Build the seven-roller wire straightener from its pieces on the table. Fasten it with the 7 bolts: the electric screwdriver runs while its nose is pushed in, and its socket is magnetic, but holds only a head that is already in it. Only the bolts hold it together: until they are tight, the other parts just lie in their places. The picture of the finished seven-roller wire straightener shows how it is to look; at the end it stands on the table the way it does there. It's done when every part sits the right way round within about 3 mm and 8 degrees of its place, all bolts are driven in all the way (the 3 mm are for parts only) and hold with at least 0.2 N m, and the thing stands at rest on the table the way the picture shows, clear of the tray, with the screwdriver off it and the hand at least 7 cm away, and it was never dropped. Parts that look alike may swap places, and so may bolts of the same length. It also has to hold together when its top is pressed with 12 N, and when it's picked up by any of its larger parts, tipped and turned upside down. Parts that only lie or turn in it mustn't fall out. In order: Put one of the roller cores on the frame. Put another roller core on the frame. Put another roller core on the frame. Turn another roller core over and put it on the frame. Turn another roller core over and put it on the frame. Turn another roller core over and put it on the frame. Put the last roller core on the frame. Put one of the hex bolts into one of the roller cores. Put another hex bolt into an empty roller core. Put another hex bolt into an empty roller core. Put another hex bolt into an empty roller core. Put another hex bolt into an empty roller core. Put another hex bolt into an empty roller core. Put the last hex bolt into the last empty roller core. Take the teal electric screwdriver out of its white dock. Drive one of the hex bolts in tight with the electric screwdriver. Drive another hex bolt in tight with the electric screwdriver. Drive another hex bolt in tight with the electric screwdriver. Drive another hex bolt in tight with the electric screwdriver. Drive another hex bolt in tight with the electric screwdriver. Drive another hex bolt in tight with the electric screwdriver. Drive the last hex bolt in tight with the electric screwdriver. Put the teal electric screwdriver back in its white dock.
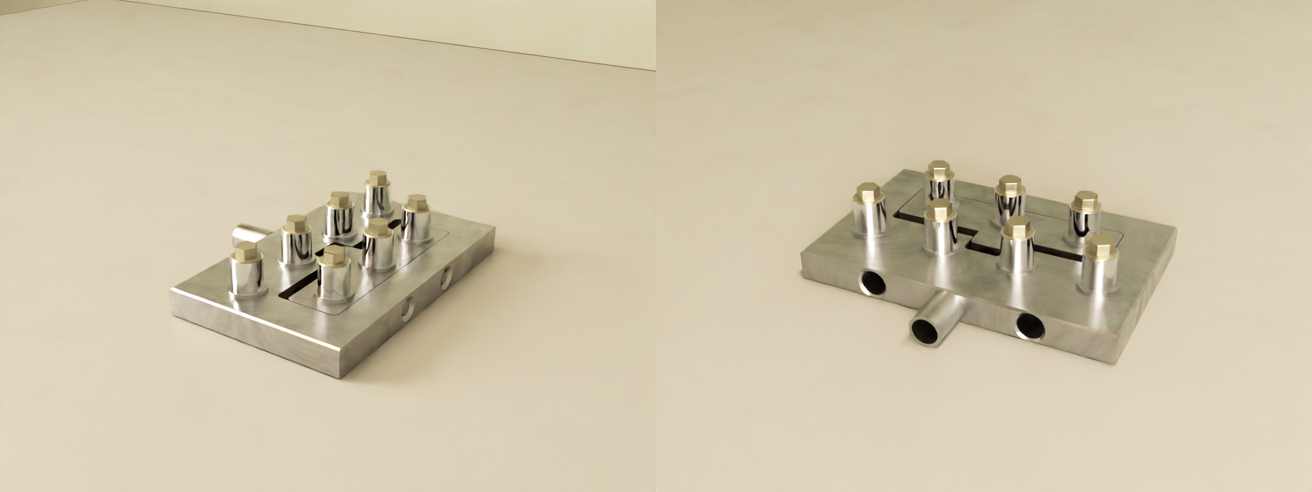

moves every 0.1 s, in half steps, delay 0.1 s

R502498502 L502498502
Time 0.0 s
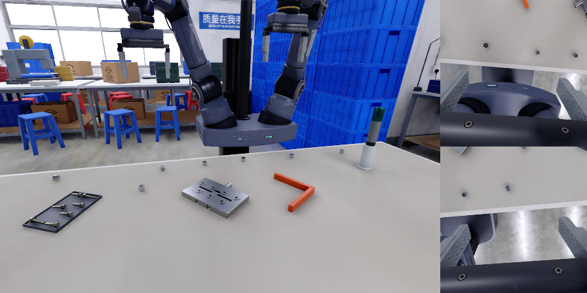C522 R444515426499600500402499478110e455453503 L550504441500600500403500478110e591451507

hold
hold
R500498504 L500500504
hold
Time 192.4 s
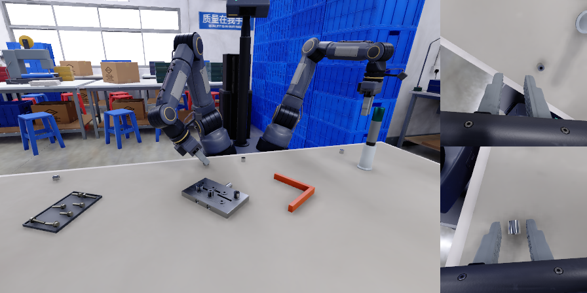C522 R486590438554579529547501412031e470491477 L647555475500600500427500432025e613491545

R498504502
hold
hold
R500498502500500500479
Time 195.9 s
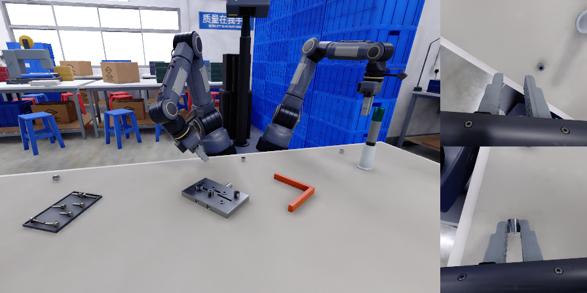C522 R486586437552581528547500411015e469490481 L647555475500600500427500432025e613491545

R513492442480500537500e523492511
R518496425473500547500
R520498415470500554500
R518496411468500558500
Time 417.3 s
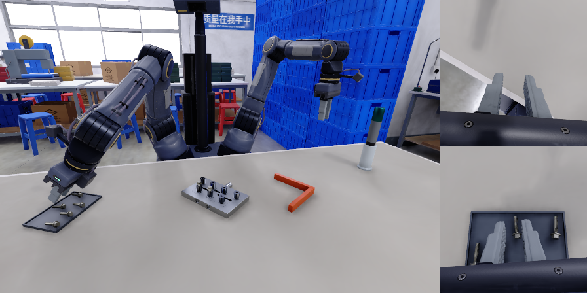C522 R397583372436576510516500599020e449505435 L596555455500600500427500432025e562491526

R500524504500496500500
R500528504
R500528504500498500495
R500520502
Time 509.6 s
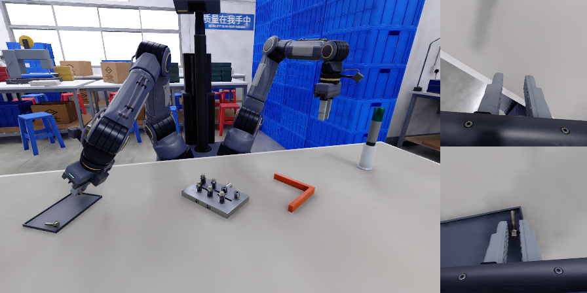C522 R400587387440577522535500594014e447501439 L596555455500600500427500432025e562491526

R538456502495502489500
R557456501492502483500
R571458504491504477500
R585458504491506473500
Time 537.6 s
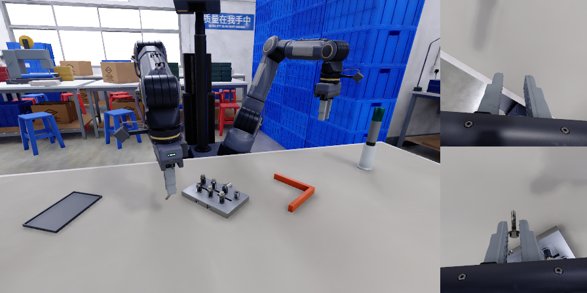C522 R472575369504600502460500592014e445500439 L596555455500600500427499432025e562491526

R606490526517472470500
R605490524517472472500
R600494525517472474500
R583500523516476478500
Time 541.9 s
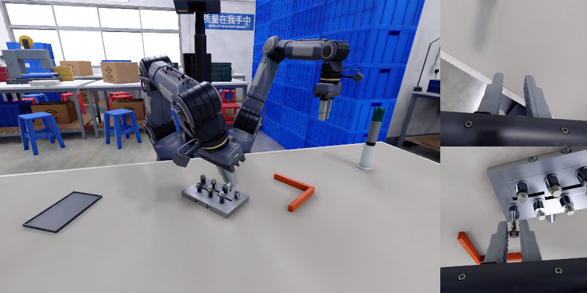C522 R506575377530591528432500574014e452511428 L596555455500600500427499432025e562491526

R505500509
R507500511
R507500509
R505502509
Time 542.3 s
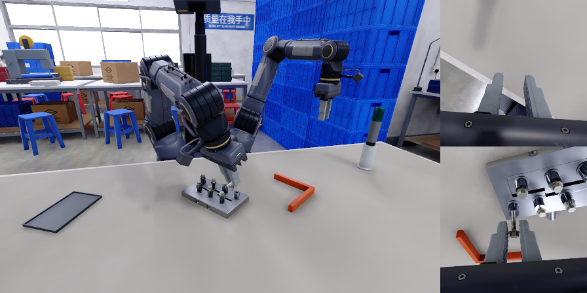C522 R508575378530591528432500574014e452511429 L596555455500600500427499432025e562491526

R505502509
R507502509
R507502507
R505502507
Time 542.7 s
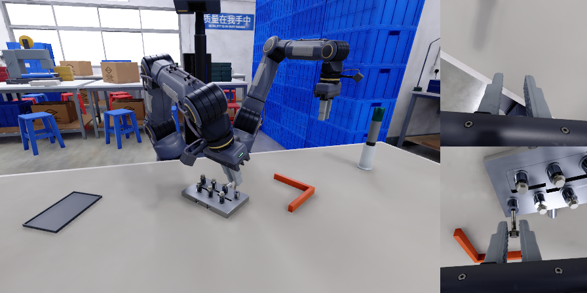C522 R509576380530591528432500574014e453510429 L596555455500600500427499432025e562491526

R503504508
R503506506
R500508504
R500510502
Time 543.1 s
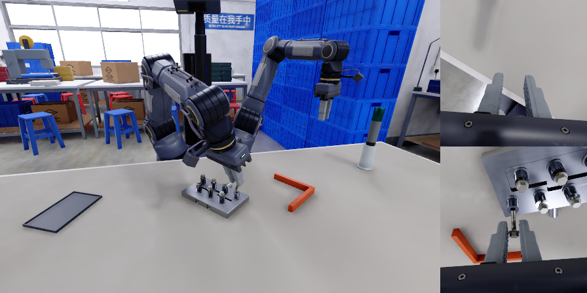C522 R510577381530591528432500574014e453510430 L596555455500600500427499432025e562491526

R500508502
R500504502
R500500502502500498500
R500500502505500493500
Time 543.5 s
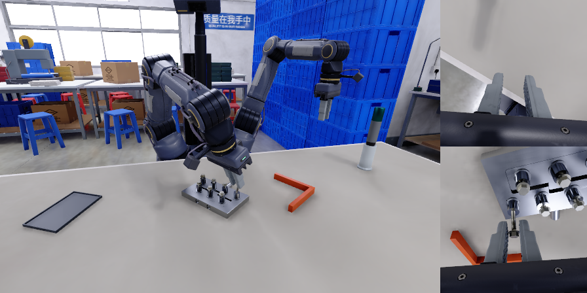C522 R511579381530591528432500574014e453510430 L596555455500600500427499432025e562491526

R498500502509500491500
R496500500513500486500
R494500499514500484500
R494500499514500482500
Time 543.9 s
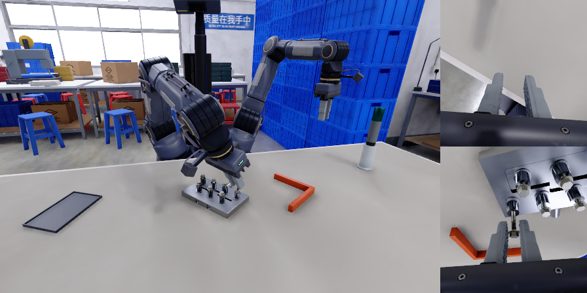C522 R511579381537586534432500574014e452512427 L596555455500600500427499432025e562491526

R494502499514500482500
R494502497512500484500
R494504497513500486500
R496504498509500491500
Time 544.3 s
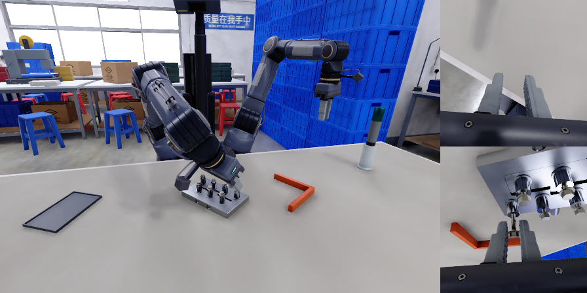C522 R510580380546578542432500574014e448516423 L596555455500600500427499432025e562491526

R498508500505500495500
R498510500
R498512500
R498510500
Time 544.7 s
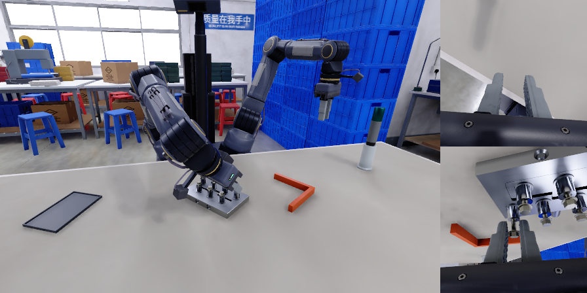C522 R509582380549575545432500574014e447519420 L596555455500600500427499432025e562491526

R498510502
R498508502
hold
hold
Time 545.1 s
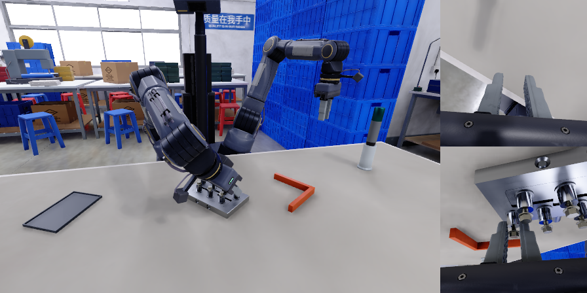C522 R509584380549575545432500574014e447519420 L596555455500600500427499432025e562491526

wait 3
R500498502500500500515
R500498502500500500506
hold
R498498500
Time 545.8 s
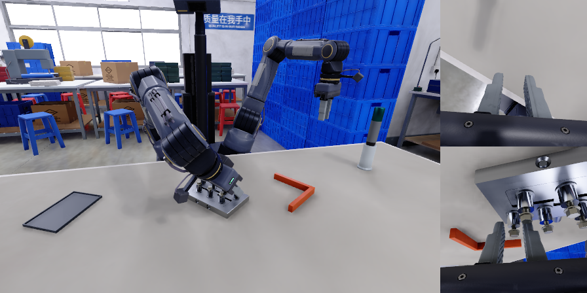C522 R510584380549575545432499574028e447519420 L596555455500600500427499432025e562491526

hold
hold
hold
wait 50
R498494502 L498492502
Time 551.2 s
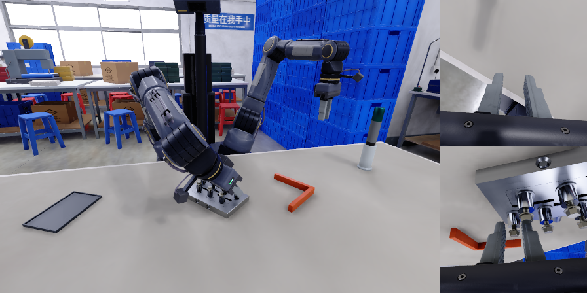C522 R509584380549575545432499574020e447519420 L596555455500600500427499432025e562491526

R498482502e502482500 L498482502e500482498
R498468502e502466500 L498468502e500464498
R498456502e502454498 L498456502e500452496
R498448500e500448498 L498446500e500446496
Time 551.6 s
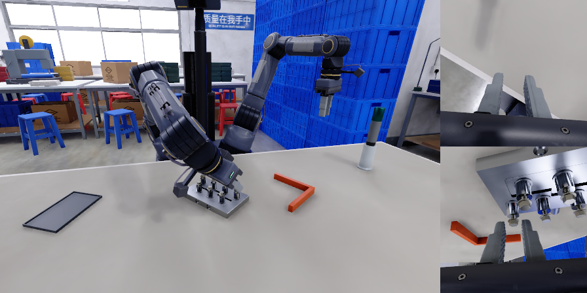C522 R509579380549575545432500574020e447516420 L596550455500600500427499432025e562488526

R498438500e500440498 L498438500e500438496
R498428500e500430498 L498430502e500428498
R498428502e502426496 L498430502e504420500
R500430502e501420492 L498430502e506414499
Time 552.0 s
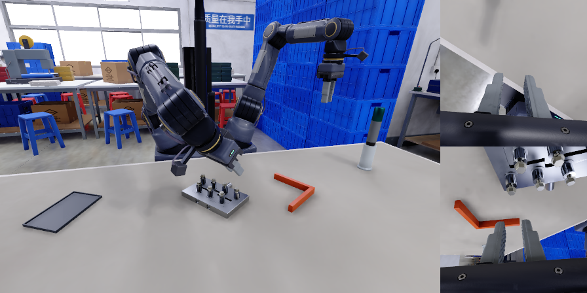C522 R509566380549575545433500574020e447505421 L596537455500600500427499432025e561477526

R500434500e501418490 L498432500e508408501
R498442500e500420486 L498442502e512408503
R498450500e498424484 L498450500e515412504
R500462500e498434484 L498462502e515420506
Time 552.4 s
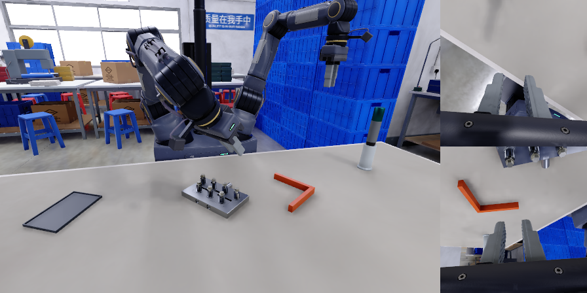C522 R509553380549575544433500574020e447493422 L596524455500600500427500432025e560467525

R500476500e500448484 L498476502e515434506
Re500466486 L498490502e513452505
hold
hold
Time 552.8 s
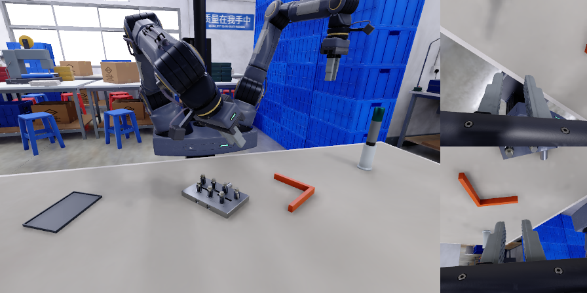C522 R510549380549575545432499574020e447485421 L596520455500600500427500432025e561457525

hold
hold
hold
hold
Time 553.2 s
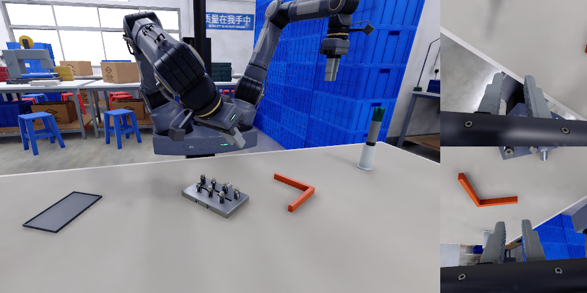C522 R510549380549575545432500574020e447485420 L596520455500600500427500432025e561457526

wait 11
R492498503498498500500 L502500500
R481498506498498502500 L511502495
R461500513495496505500 L529510487500500500521
R440504519491492507500 L547518474
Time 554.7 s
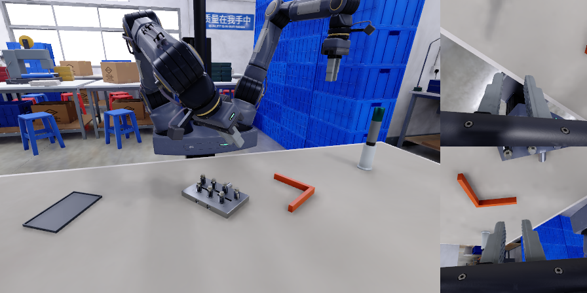C522 R508549380548576545432500573020e447484421 L597520455500600500427499432025e561456524

R420504525489488511500 L566526464
R403504529487486514500 L580532457
R393504533485486514500 L591536453e505506369
R389502533485484514500 L591534453
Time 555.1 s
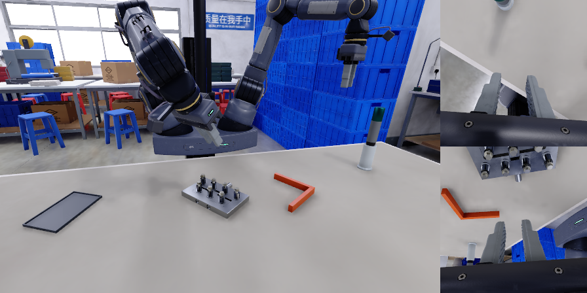C522 R493550385539582542427500568020e440476427 L610525448499600500427499432038e560455506

R391502533484484514500 L584528458
R391502535484484514500 L569524466
R392502537483486512500 L549518474
R391502535483486512500 L528510483
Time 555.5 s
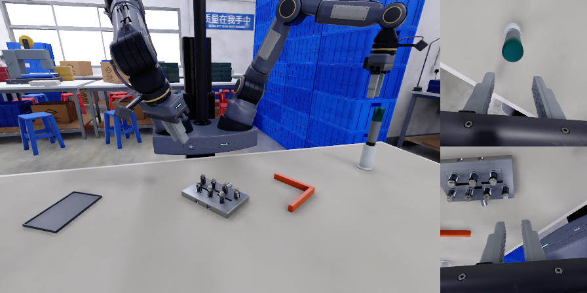C522 R470551391527590536420500559020e430466437 L628532439499600500427500432046e565460484

R389502533483484512500 L515504490
R393500529483484512500
R390502527483486512500
R391504529483486510500
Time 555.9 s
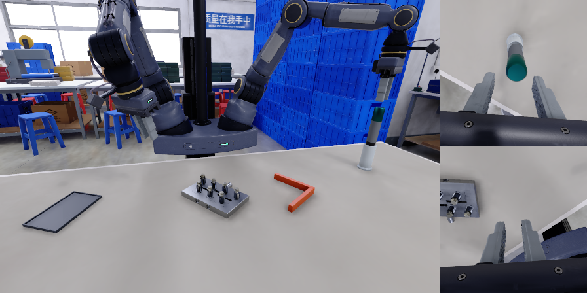C522 R448552398516595527414500551020e421460449 L632534436500600500427500432046e568464479

R393506531481484510500 L498498502
R393504531481484510500
R395502530481486510500
R397500528481486508500
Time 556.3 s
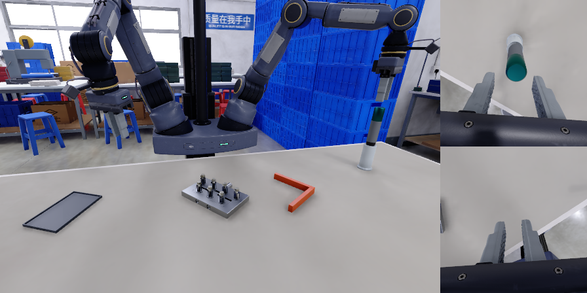C522 R426553404507599515409500541020e412456462 L632534436500600500427500432046e568463480

R404498525483486508500
R416498522487488506500
R439500515491492505500
R459500511492496503500
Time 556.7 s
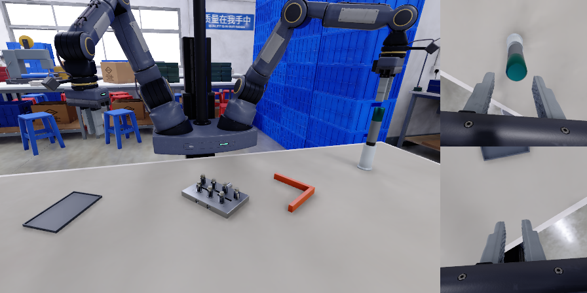C522 R406553409501600503405500532020e407455474 L632534436500600500427500432046e568463480

R479498507496498502500
hold
hold
hold
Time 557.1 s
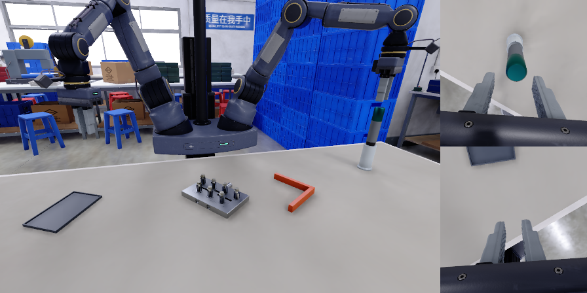C522 R400553410499600500405499530020e406454477 L632534436500600500427500432046e568463479

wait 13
L498500502
L498508498
L500522496
L500548496
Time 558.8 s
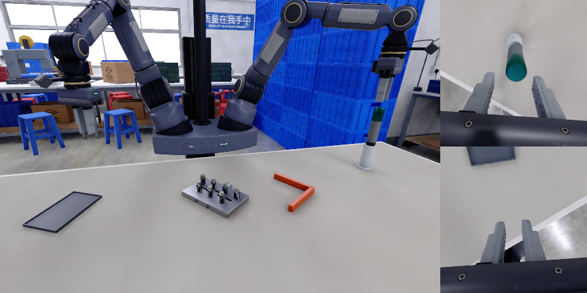C522 R401553410499600500405499530020e406454477 L632534436500600500427500432046e568463479

L498568498
L496574500
L496572502
L498560502
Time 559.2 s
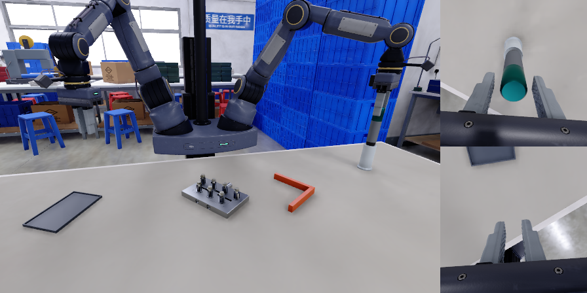C522 R401553410499600500405499530020e406454477 L632547435500600500427500432046e569466477

L498548500
L498532500
L500518502
L500508504
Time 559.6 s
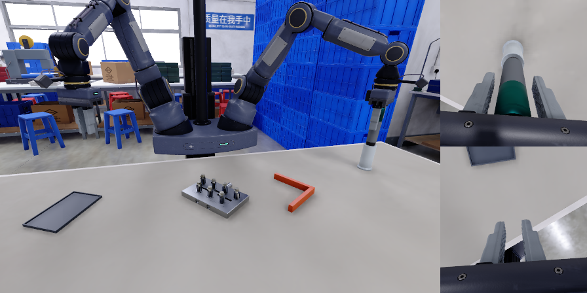C522 R401553410499600500405499530020e406454477 L631558435500600500427500432046e571468474

hold
hold
L498498500500500500460
L498498500500500500460
L500498500500500500460
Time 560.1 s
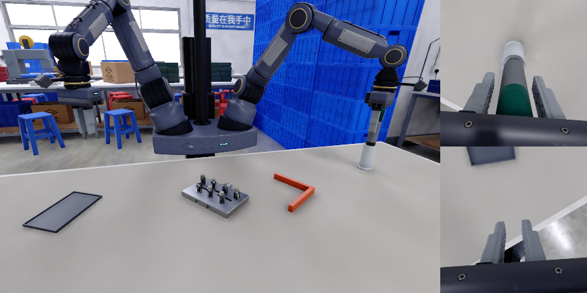C522 R401553410499600500405499530020e406454477 L632559435500600500427500432046e571468474

L500498502500500500460
L498498502500500500469
R498500502
hold
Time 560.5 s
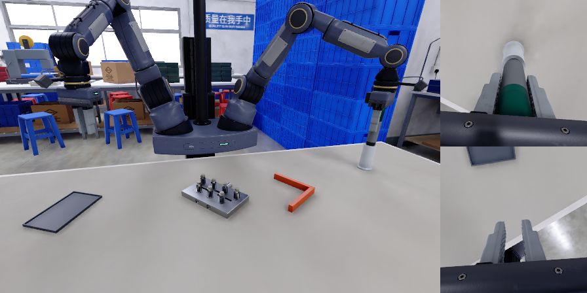C522 R401553410499600500405499530020e406454477 L632559435500600500427500432031e571468474

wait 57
L498494502
L498482502
L500458502
L502426500
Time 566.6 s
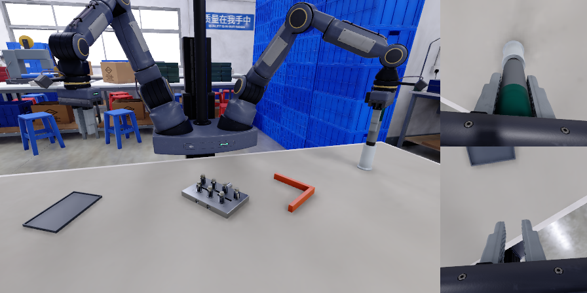C522 R401553410499600500405499530020e406454477 L632558435500600500427500432031e571468474

L502402500
L498392500
L488400497500504500500
L464418484500510500500
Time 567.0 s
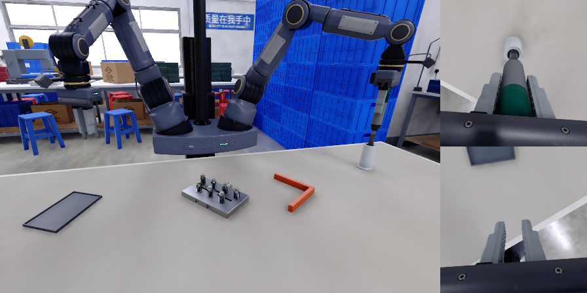C522 R400553410499600500405499530020e406454477 L632540435500600500427500432031e569464478

L440442471500518500500e469480510
L419470461500526500500
L407490459500530500500
L401500459500530500500
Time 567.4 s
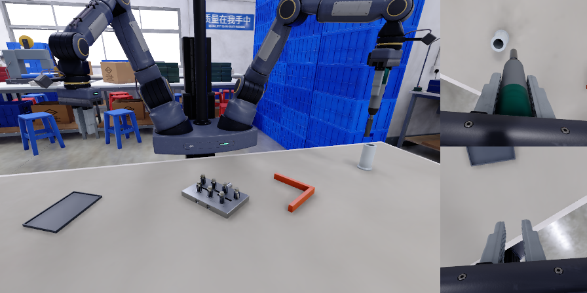C522 R400553410499600500405499530020e406454477 L621528429500600500419500441031e563460481

L399502459500530500500
L403504459500530500500
L402506455498530502500
L404502457500528502500
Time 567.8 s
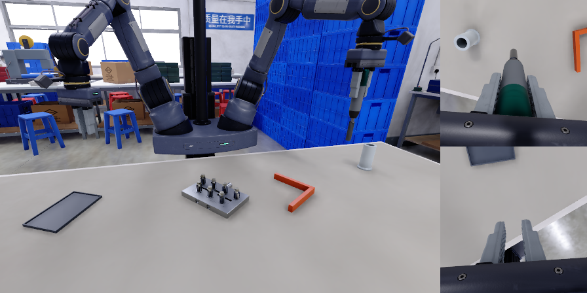C522 R400553410499600500405499530020e406454477 L601529420501600500408501460031e557457484

L404500457500530500500
L404502457500530500500
L406504457500530500500
L404502457498530500500
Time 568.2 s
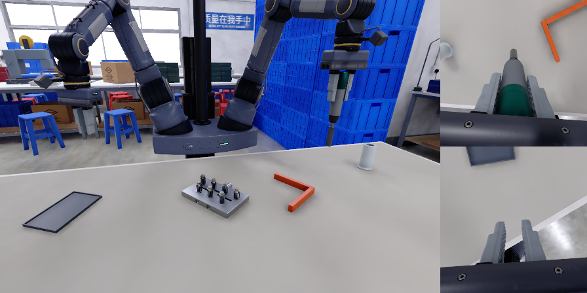C522 R400553410499600500405499530020e406454477 L581530411500600500402500480031e553456482

L402502457498530500500e467504472
L405504459500528502500
R500498502 L400506457500530502500
L404504457500530500500
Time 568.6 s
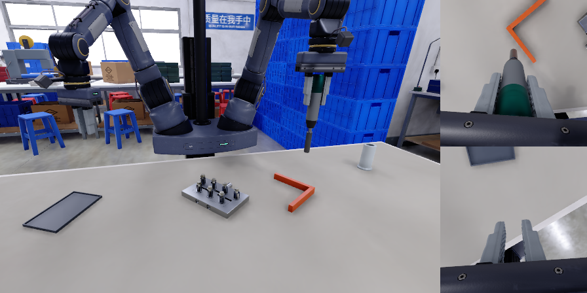C522 R400553410499600500405499530020e406454477 L560531401500600500400500502031e546457477

L402502455498530500500
L407504459500530500500
L405506459500530500500
L403506459500530500500
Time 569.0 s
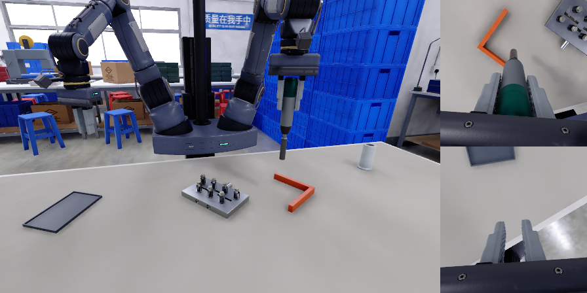C522 R400553410499600500405499530020e406454477 L540533391500600500403500523031e539460469

L402504457498530502500
L400506457498530502500
L403508459500528500500
L403514459500528500500
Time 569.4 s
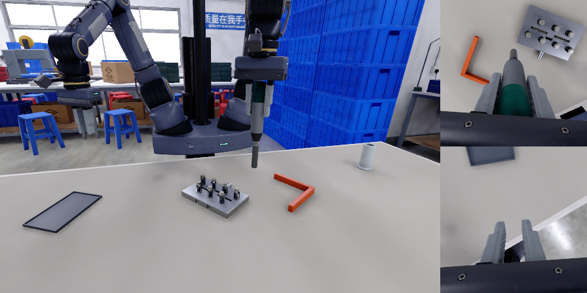C522 R400553410499600500405499530020e406454477 L520534382500600500410500544031e531466459

L411522462498528500500
L430534472498522500500
L454538483498514500500
L479532492
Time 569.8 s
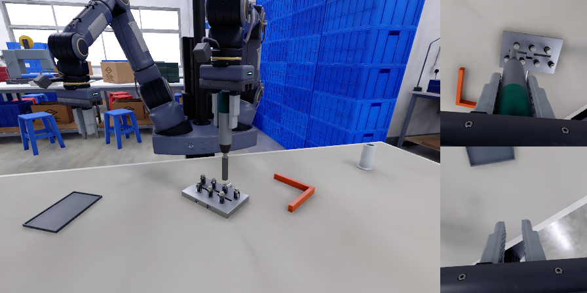C522 R400553410499600500405499530020e406454477 L501540374501600500420500560031e521475450

L496520498500502502500
hold
hold
hold
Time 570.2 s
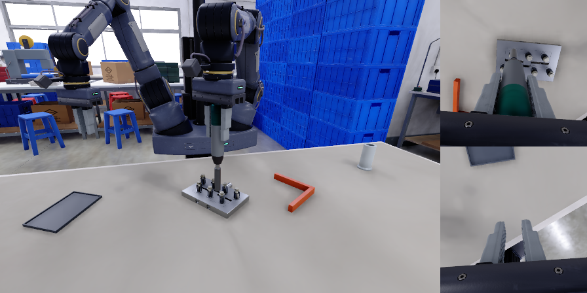C522 R400553410499600500405499530020e406454477 L498545372500600500422500562031e520478448

hold
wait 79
L505498507
L512500513
L516500516
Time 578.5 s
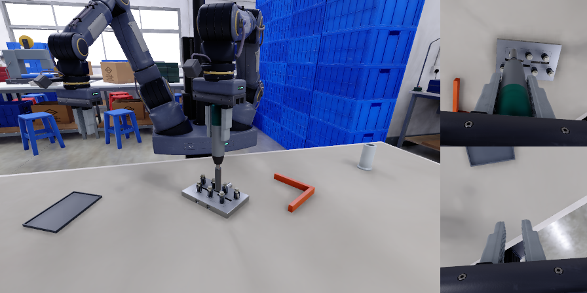C522 R400553410499600500405499530020e406454477 L499545373500600500422500562031e520477448

L514502515e499488512
L509502511
L503500506
hold
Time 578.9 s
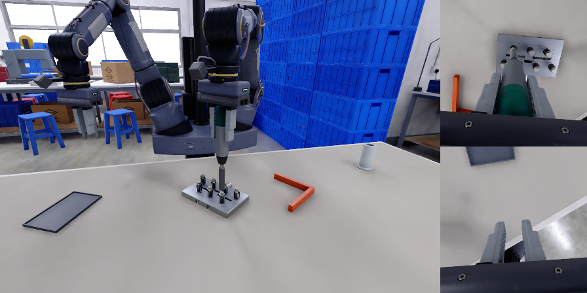C522 R400553410499600500405499530020e406454477 L501546375500600500422500562031e520475450

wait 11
L502498502
L502502502
L502506502
L500510502
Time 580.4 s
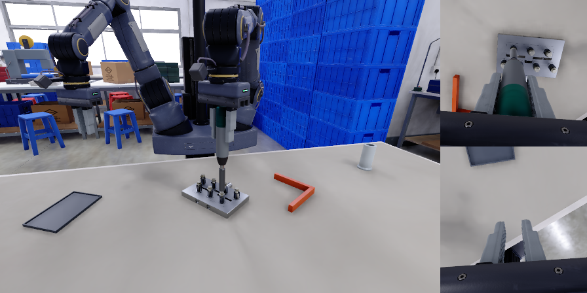C522 R400553410499600500405499530020e406454477 L501547375500600500422500562031e520475450

L500510502
L500510502
L502510504
L502508504
